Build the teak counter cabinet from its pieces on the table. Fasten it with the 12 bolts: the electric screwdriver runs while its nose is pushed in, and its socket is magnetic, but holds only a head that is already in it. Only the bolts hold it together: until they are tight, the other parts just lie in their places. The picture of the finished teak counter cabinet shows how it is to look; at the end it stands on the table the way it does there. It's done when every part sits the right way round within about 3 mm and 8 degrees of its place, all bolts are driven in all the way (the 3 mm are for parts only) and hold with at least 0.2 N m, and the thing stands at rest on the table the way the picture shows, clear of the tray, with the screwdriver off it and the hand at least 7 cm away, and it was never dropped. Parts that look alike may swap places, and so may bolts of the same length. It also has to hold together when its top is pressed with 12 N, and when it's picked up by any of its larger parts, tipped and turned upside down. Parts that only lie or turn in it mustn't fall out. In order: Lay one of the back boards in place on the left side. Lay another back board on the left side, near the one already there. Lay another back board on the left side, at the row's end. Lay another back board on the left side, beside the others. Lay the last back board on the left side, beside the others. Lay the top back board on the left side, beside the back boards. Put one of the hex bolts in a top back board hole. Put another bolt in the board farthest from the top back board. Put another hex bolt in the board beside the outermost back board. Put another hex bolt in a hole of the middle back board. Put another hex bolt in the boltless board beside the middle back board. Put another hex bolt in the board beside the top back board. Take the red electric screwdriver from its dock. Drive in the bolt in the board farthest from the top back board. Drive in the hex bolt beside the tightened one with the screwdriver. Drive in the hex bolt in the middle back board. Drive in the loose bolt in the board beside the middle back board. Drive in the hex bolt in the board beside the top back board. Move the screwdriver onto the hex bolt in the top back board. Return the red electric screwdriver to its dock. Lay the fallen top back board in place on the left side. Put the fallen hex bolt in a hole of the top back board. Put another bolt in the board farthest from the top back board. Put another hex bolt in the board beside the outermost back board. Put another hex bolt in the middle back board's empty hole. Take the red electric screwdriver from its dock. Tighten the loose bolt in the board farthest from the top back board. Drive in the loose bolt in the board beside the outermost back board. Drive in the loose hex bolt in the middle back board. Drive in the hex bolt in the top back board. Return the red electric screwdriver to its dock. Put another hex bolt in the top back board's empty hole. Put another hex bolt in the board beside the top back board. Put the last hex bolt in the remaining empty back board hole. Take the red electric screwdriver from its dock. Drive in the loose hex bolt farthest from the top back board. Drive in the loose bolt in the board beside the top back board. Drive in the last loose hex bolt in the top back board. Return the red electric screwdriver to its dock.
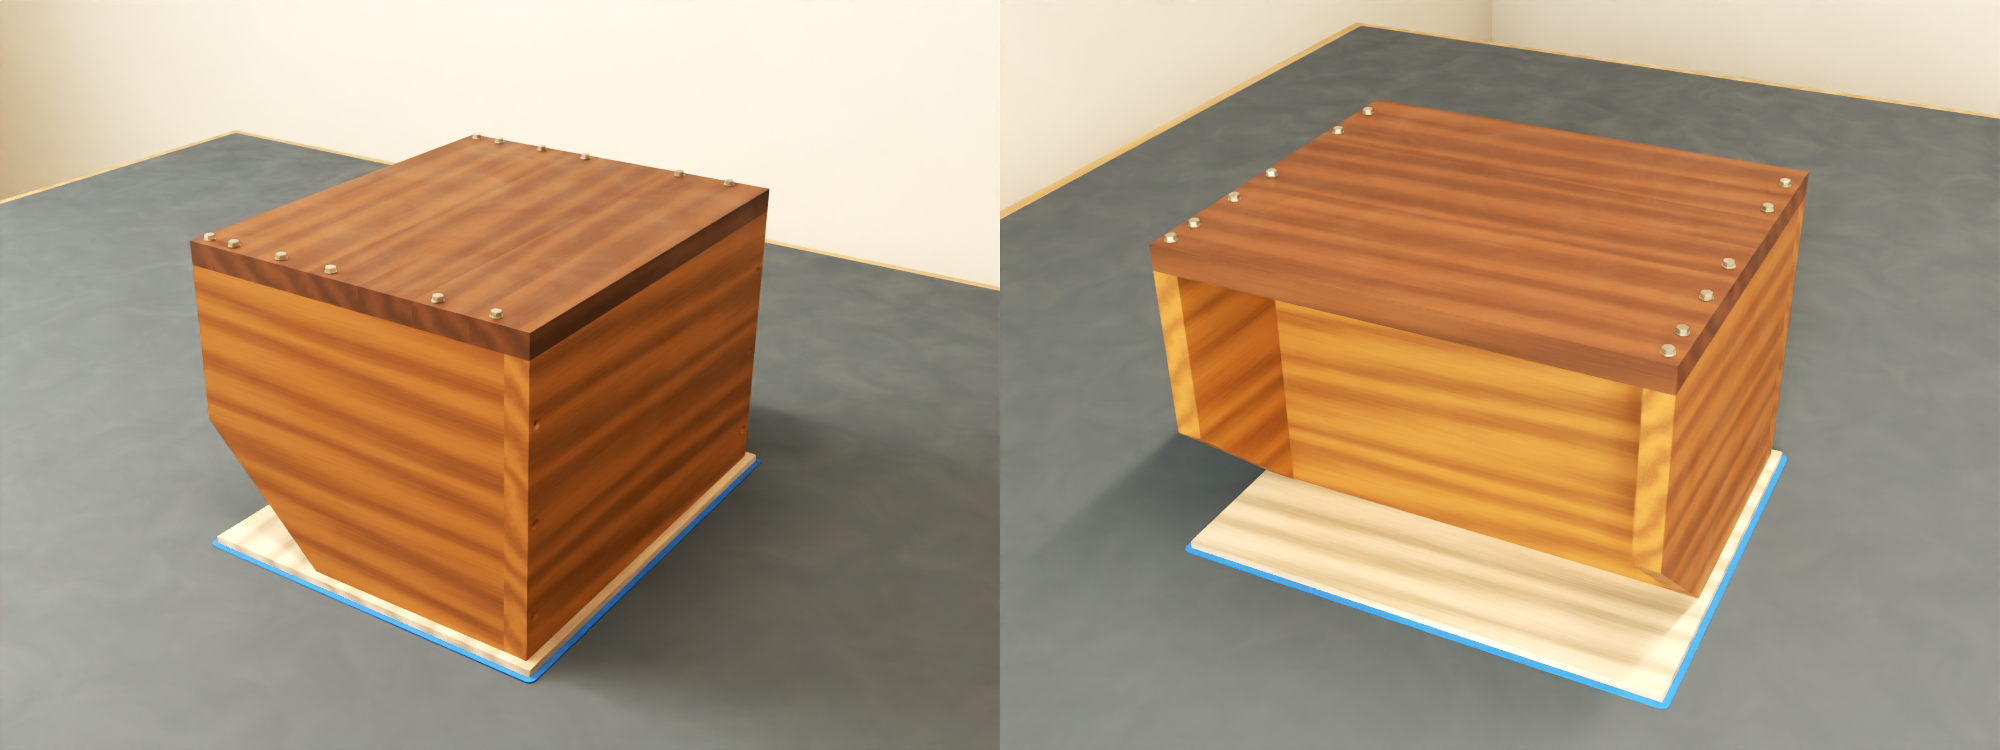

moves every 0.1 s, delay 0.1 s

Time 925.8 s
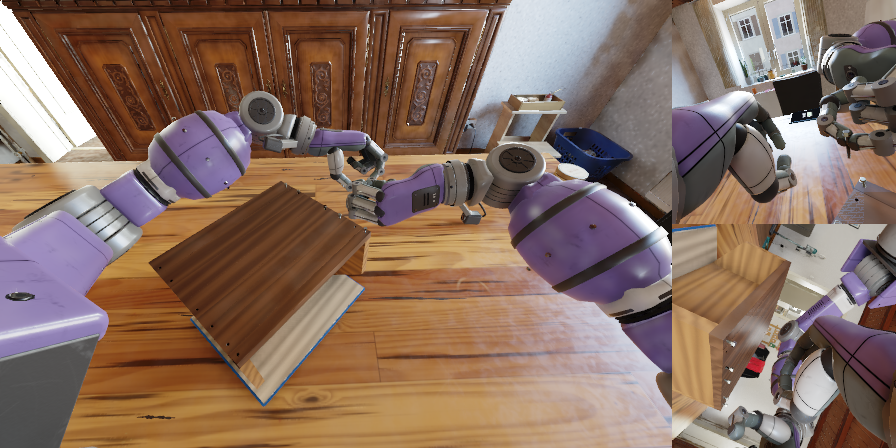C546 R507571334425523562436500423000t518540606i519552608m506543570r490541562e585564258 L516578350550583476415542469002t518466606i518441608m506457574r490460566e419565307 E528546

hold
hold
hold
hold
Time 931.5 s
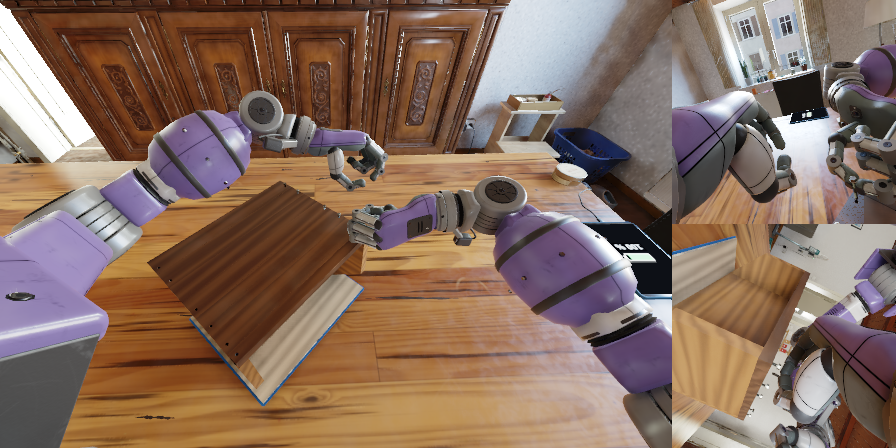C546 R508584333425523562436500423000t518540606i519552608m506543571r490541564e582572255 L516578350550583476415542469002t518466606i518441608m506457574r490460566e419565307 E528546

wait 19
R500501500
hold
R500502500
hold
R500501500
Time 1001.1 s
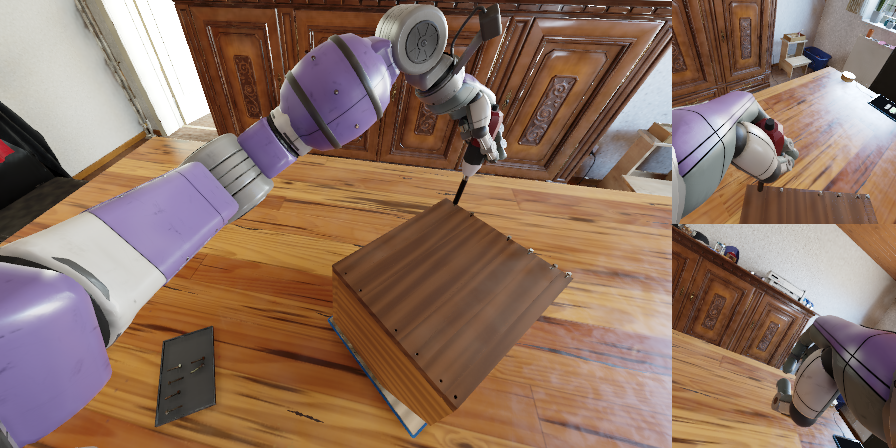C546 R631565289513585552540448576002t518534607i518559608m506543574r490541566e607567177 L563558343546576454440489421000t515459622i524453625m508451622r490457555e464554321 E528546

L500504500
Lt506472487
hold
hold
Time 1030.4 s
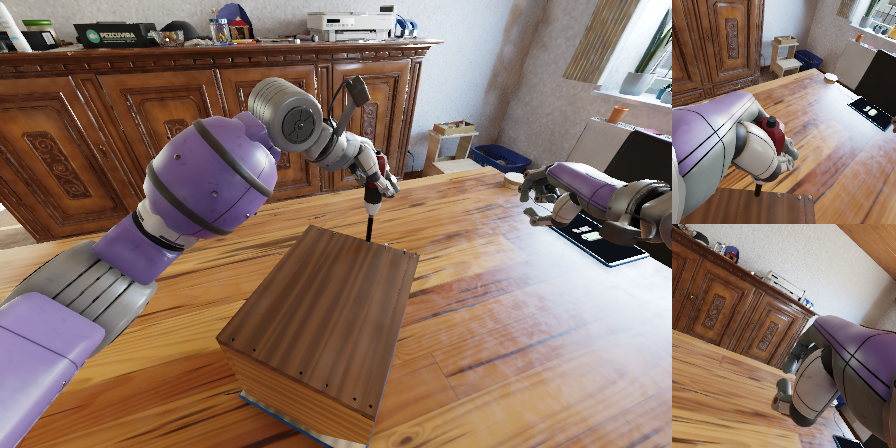C539 R583568345485585551496448585002t518534607i518559608m506543574r490541566e618570237 L523561348565574485488490401000t515459622i524454624m506453622r490456555e435560292 E497538

L500505500
hold
L499505500
hold
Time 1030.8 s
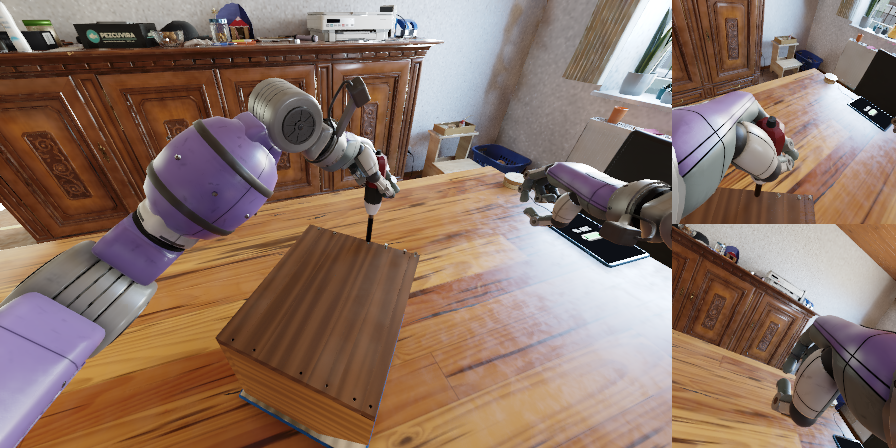C539 R583568345485585551496448585002t518534607i518559608m506543574r490541566e618570237 L523561348565574485488490401000t515459622i524454624m506453622r490456555e435560292 E497538

L500506501
hold
L500505500
hold
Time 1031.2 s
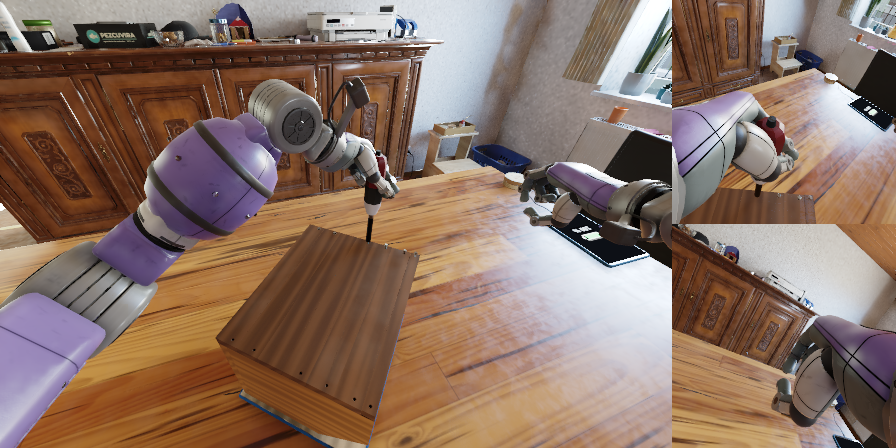C539 R583568345485585551496448585002t518534607i518559608m506543574r490541566e618570237 L523561348566574485488490401000t515459622i524454624m506453622r490456555e436560292 E497538

L499505500
hold
hold
L500506500
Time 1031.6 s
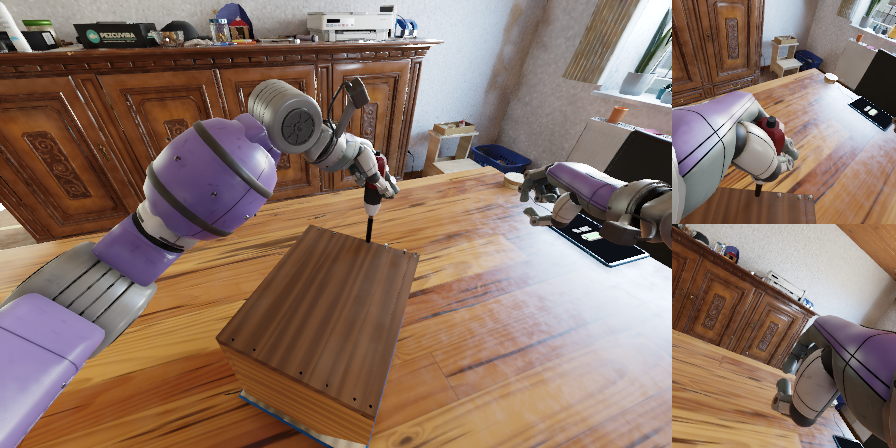C539 R583568345485585551496448585002t518534607i518559608m506543574r490541566e618570237 L523561348566574485488490401000t515459622i524454624m506453622r490456555e435560292 E497538

hold
hold
hold
hold
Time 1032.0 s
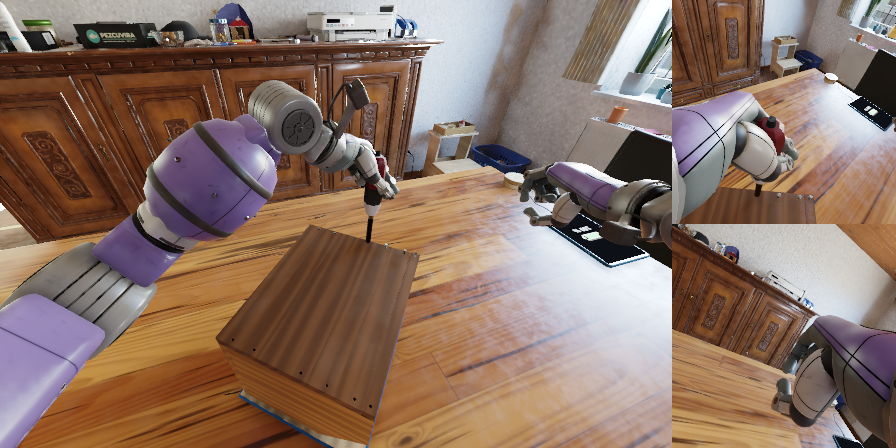C539 R583568345485585551496448585002t518534607i518559608m506543574r490541566e618570237 L523562348566574485488490401000t515459622i524454624m506453622r490456555e435561292 E497538

hold
hold
L500506500
hold
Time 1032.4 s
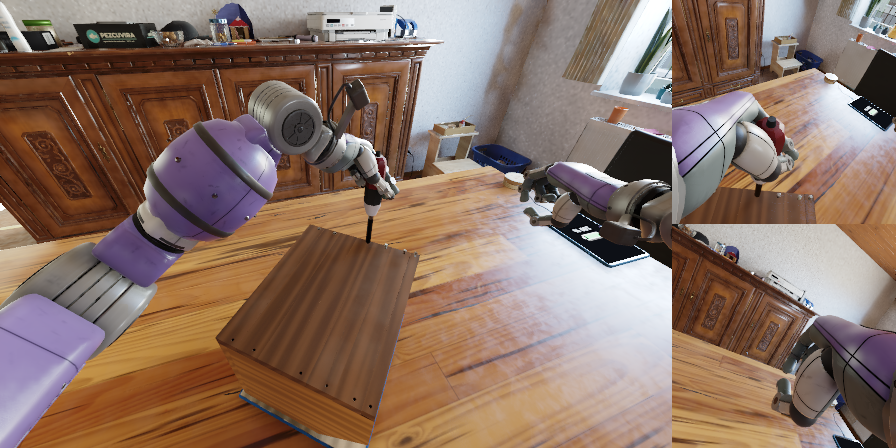C539 R583568345485585551496448585002t518534607i518559608m506543574r490541566e618570237 L523562348566574485488490401000t515459622i524454624m506453622r490456555e435561292 E497538

hold
hold
L499506500
hold
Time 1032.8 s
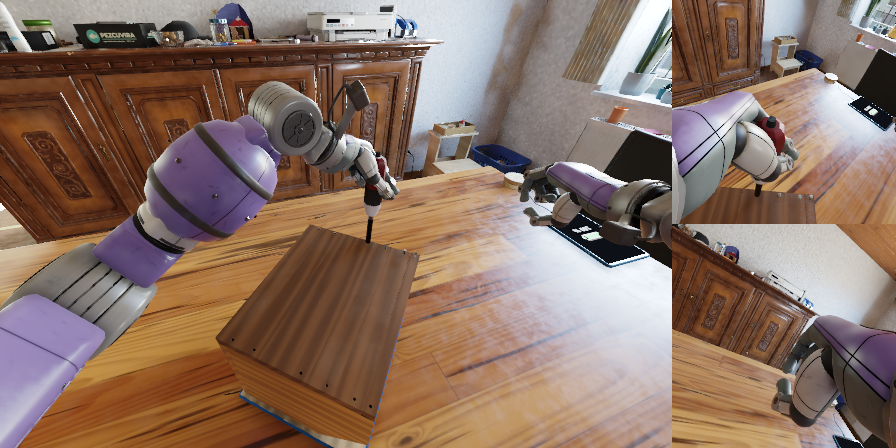C539 R583568345485585551496448585002t518534607i518559608m506543574r490541566e618570237 L523562348565574485488490401000t515459622i524454624m506453622r490456555e435561292 E497538

hold
hold
hold
hold
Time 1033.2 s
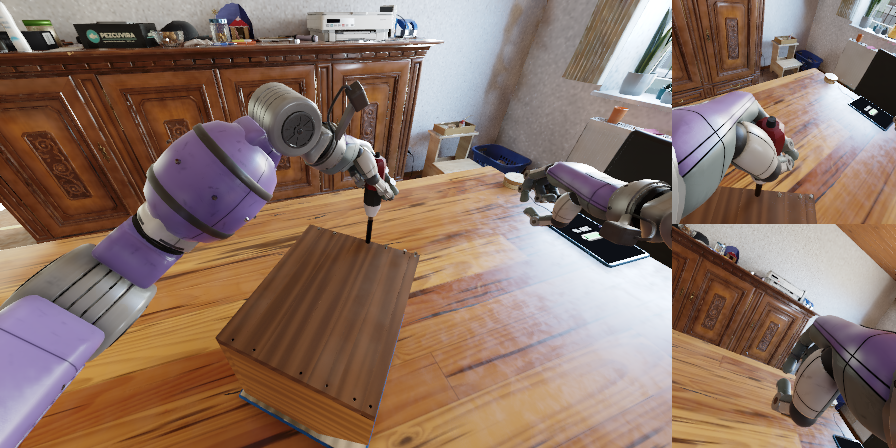C539 R583568345485585551496448585002t518534607i518559608m506543574r490541566e618570237 L523562348566574485488490401000t515459622i524454624m506453622r489456555e435561291 E497538

L500506501
hold
hold
L500506500
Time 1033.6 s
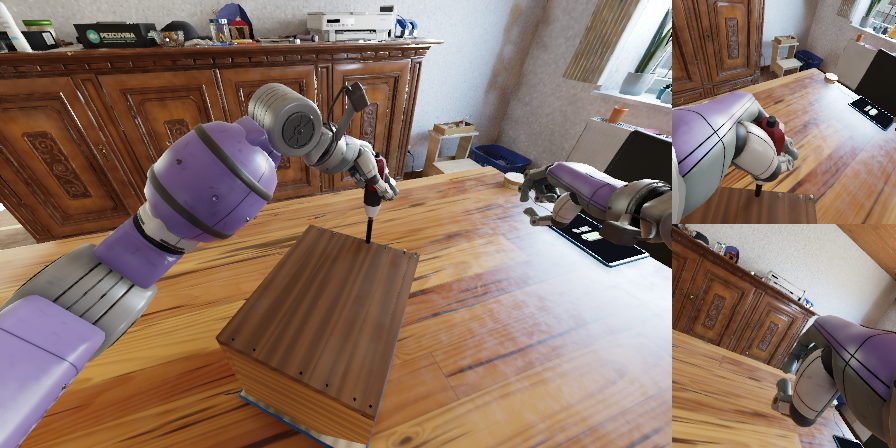C539 R583568345485585551496448585002t518534607i518559608m506543574r490541566e618570237 L523562348566574485488490401000t515459622i524454624m506453622r490456555e435561291 E497538

hold
hold
hold
L500506500
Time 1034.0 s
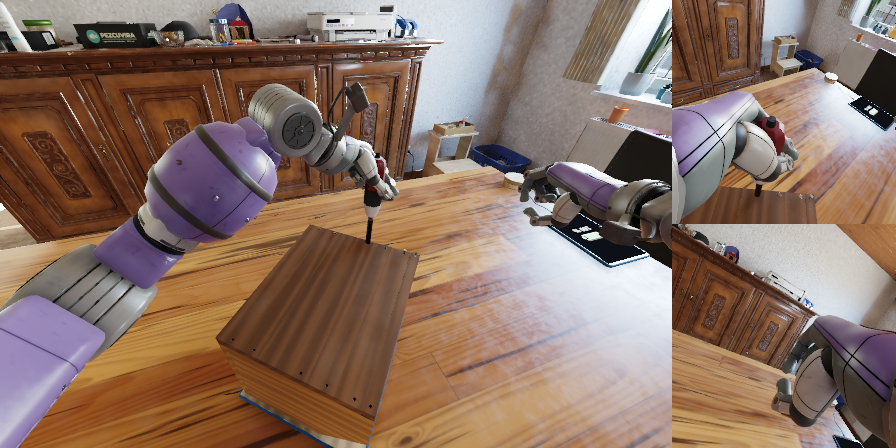C539 R583568345485585551496448585002t518534607i518559608m506543574r490541566e618570237 L523562348566574485488490401000t515459622i524454624m506453622r490456555e435561291 E497538

hold
Lt502474488
hold
L500506500
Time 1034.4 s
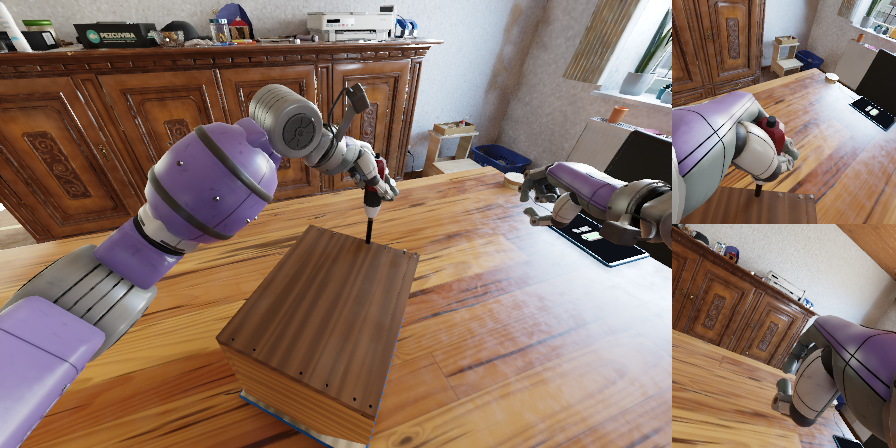C539 R583568345485585551496448585002t518534607i518559608m506543574r490541566e618570237 L523563348566574485488491401000t515459622i524454624m506453622r490456555e435561291 E497538

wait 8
L500504500
L500502500
L501497500
L503493498e500494502
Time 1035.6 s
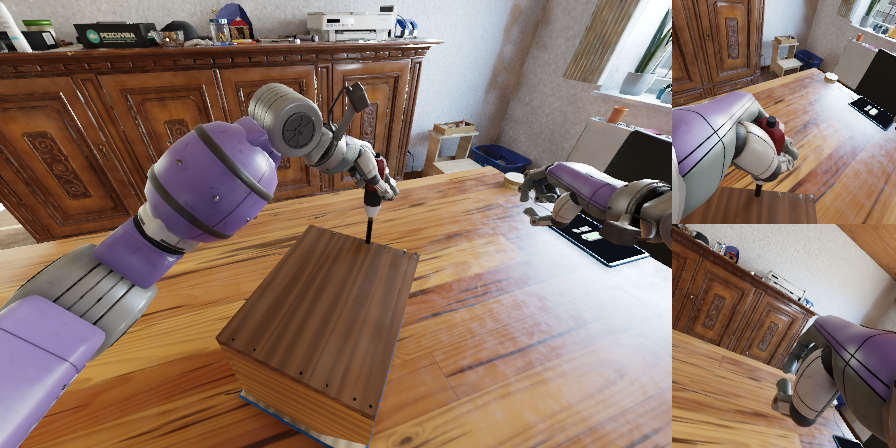C539 R583568345485585551496448585002t518534607i518559608m506543574r490541566e618570237 L523562348565574485488490401000t515459622i524454624m506453622r490456555e435561291 E497538

L508491495
L513487493501500499500
L516492491
L515497492
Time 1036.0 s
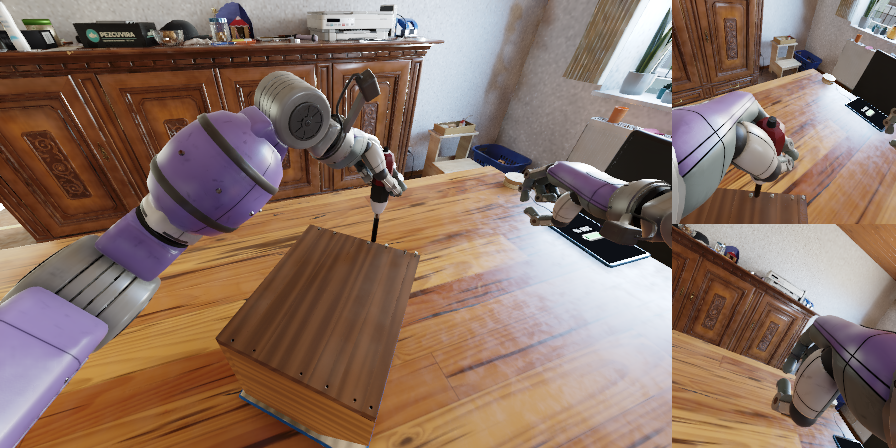C539 R583568345485585551496448585002t518534607i518559608m506543574r490541566e618570237 L527559346566574485488490401000t514459622i524454624m506453622r489456555e437559292 E497538

L511500495501500499500
L505501498
hold
L500500499
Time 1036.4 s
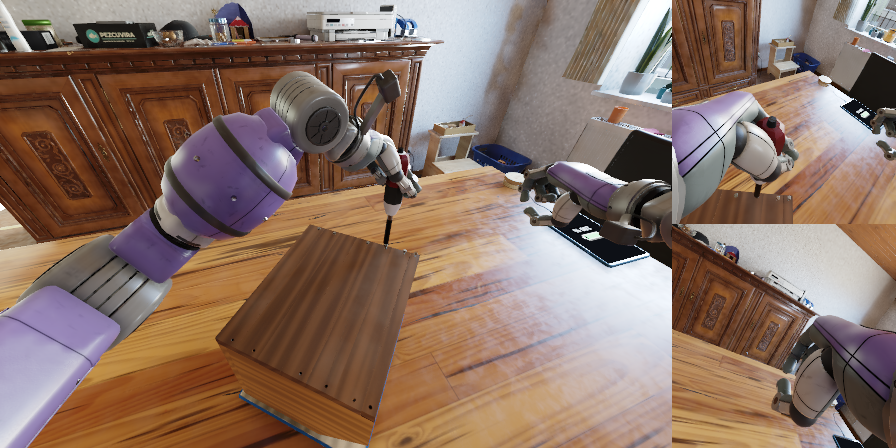C539 R583568345485585551496448585002t518534607i518559608m506543574r490541566e618570236 L531558344567573486488491401000t514459622i524454624m506453622r489456555e440559293 E497538

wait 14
L500499500
hold
hold
hold
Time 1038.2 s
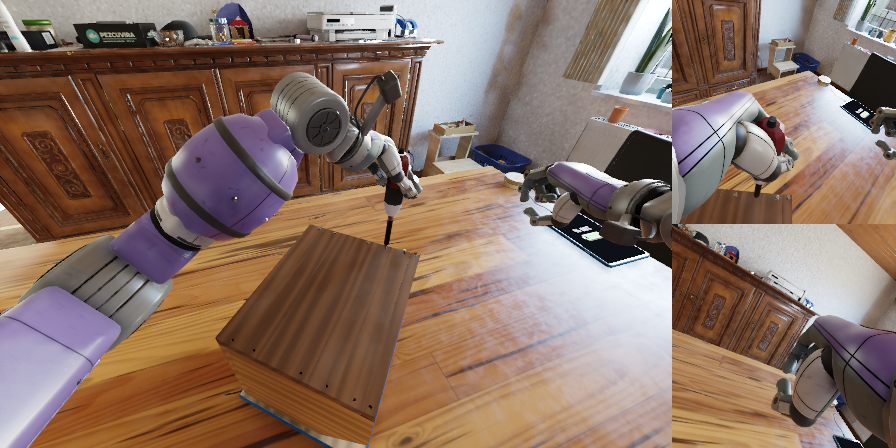C539 R583568345485585551496448585002t518534607i518559608m506543574r490541566e618570237 L532559344567573485488491401000t514459622i524454624m506453622r489456555e440559293 E497538

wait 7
L500500501
L501501501
hold
L500500500
hold
hold
hold
hold
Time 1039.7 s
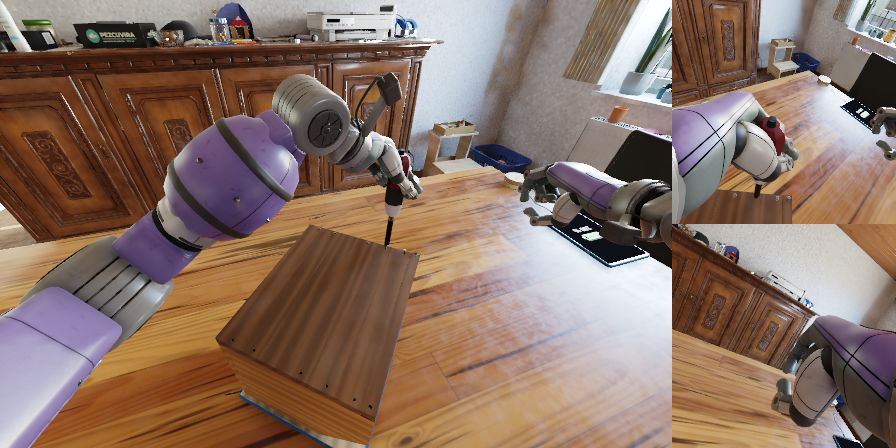C539 R583568345485585551496448585002t518534607i518559608m506543574r490541566e618570237 L532559344567573485488491401000t514459622i524454624m506453622r489456555e440560293 E497538

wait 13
Lm498515488
hold
hold
hold
hold
hold
hold
hold
L500501500
L500502500
L500504500
L500506500
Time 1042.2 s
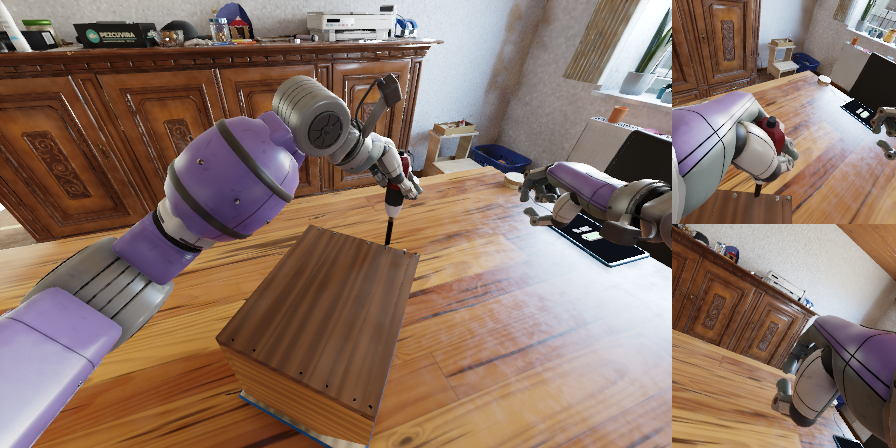C539 R583568345485585551496448585002t518534607i518559608m506543574r490541566e618570237 L532559344567573486488492401000t514459622i524454624m506453622r489456555e440560293 E497538

L500507500
L500508500
hold
hold
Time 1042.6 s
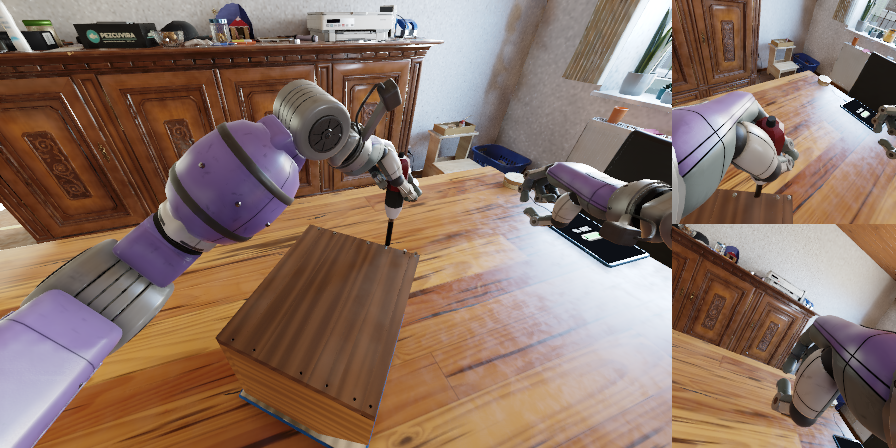C539 R583568345485585551496448585002t518534607i518559608m506543574r490541566e618570237 L532560344567573486488492401000t515459622i524454624m506453621r490456555e440561293 E497538

L500506501
L501507500499500500500
Lt501473487
hold
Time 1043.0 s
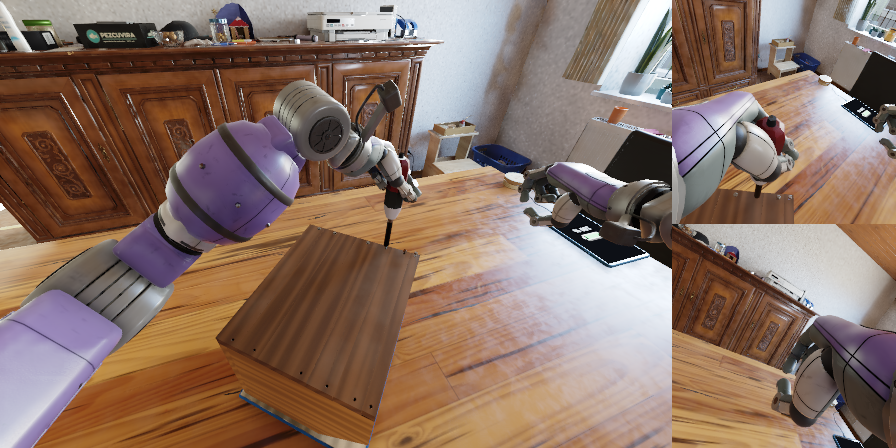C539 R583568345485585551496448585002t518534607i518559608m506543574r490541566e618570237 L532561344566574486488492401000t515459623i524454624m506453621r489456555e440561293 E497538

hold
hold
L500505500
hold
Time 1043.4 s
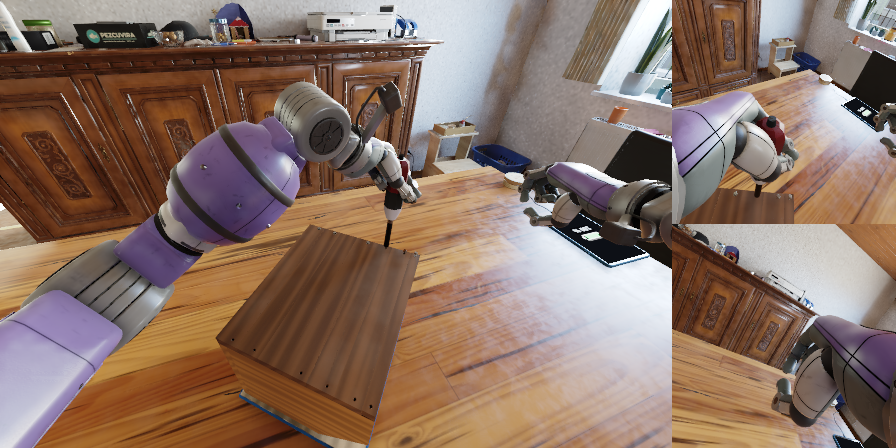C539 R583568345485585551496448585002t518534607i518559608m506543574r490541566e618570237 L532561344566574486488492401000t515459622i524454624m506453621r489456555e440561293 E497538

hold
L500505500
hold
hold
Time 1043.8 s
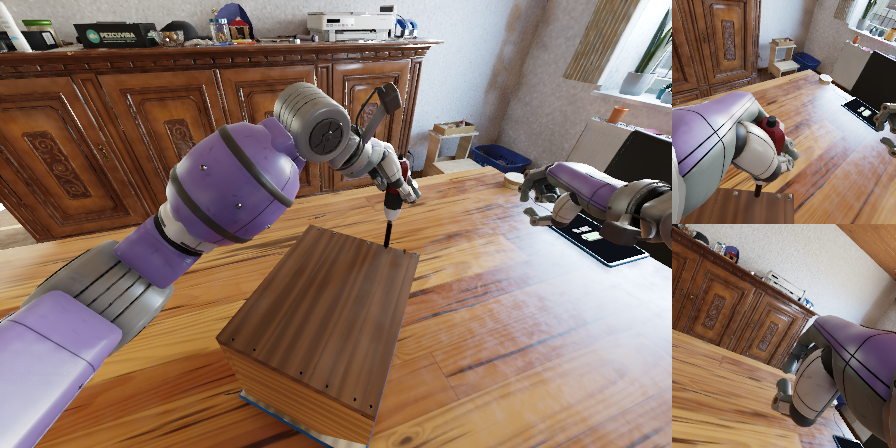C539 R583568345485585551496448585002t518534607i518559608m506543574r490541566e618570237 L532561344566574486488492401000t515459622i524454624m506453621r489456555e440561293 E497538

L500506500
hold
hold
hold
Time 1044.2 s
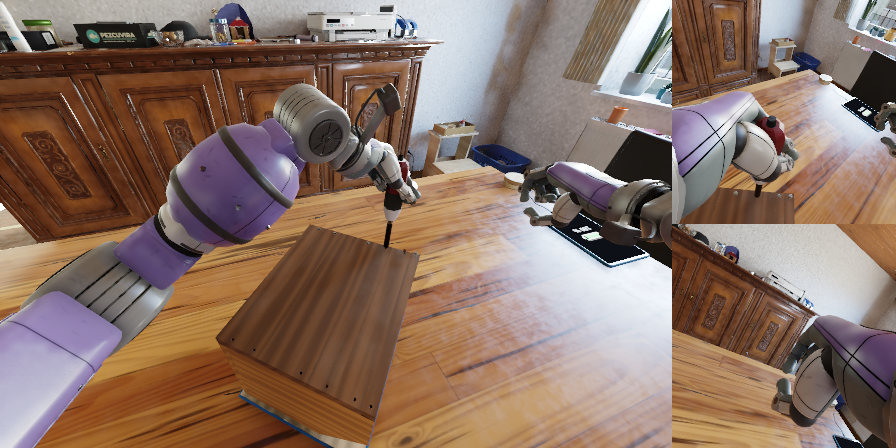C539 R583568345485585551496448585002t518534607i518559608m506543574r490541566e618570237 L532562344566574486488492401000t515459622i524454624m506453621r489456555e440561292 E497538

hold
hold
L501506500
hold
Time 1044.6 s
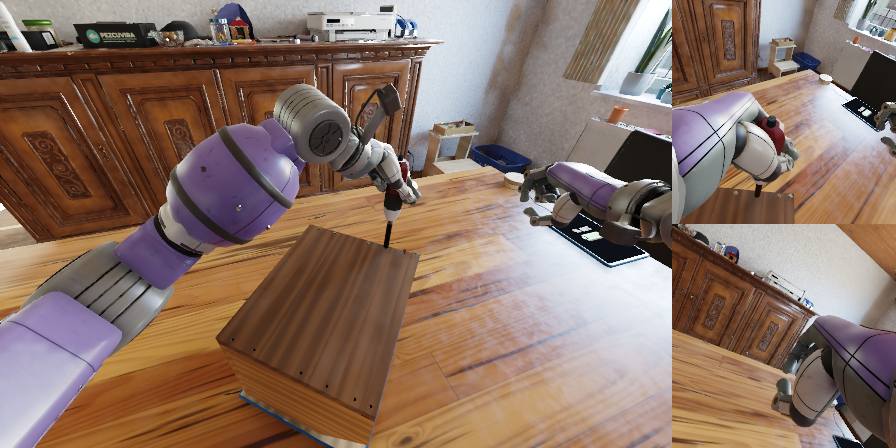C539 R583568345485585551496448585002t518534607i518559608m506543574r490541566e618570237 L532562344566574486488492401000t515459622i524454624m506453621r489456555e440561292 E497538

hold
hold
hold
L500506500
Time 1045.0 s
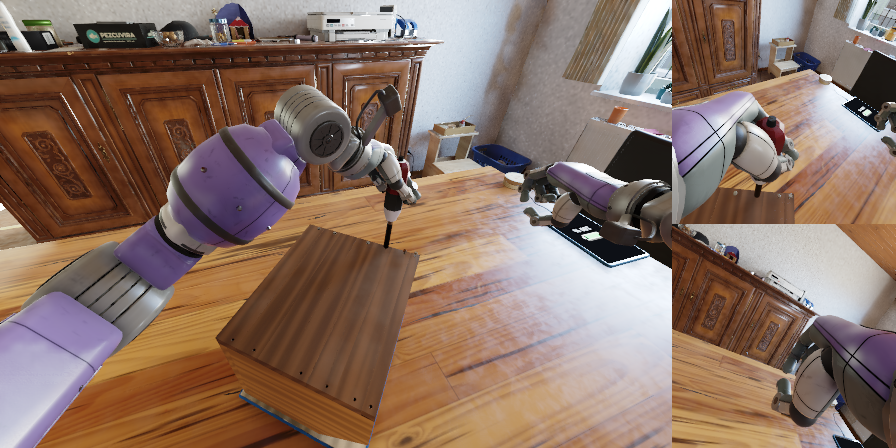C539 R583568345485585551496448585002t518534607i518559608m506543574r490541566e618570237 L532562344566574486488492401000t515459622i524454624m506453621r489456555e440561292 E497538

hold
hold
hold
hold
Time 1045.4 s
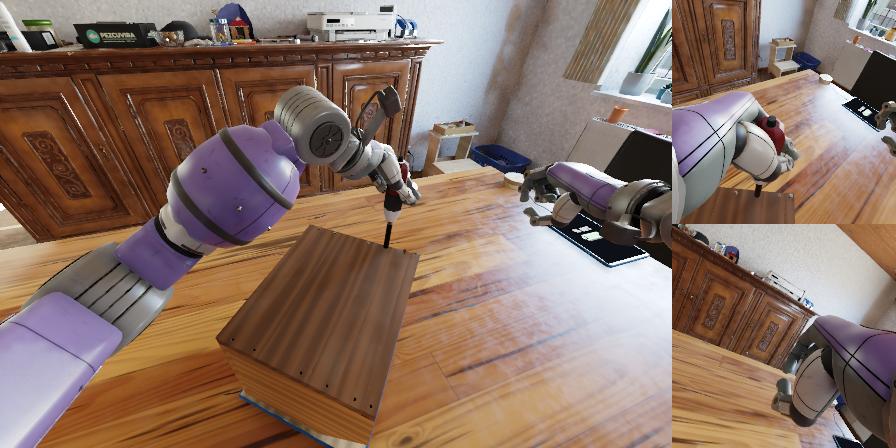C539 R583568345485585551496448585002t518534607i518559608m506543574r490541566e618570237 L532562344566574486488492401000t515459622i524454624m506453621r489456555e440561292 E497538

hold
L500506500
hold
hold
